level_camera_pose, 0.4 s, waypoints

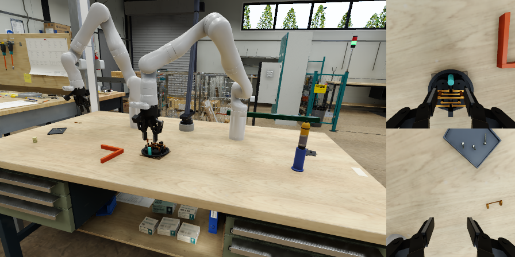R -681 291 1311, 10 99 13, -83 1 55, 60. L -184 312 892, 0 100 0, -88 0 47, 48. Camera 410, 1 29 96, 100 -3 0
R330573578510599513417501555060 L454578473500600500412500547048

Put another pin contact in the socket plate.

R316575593504600506409501541060 L454580473500600500412500547039
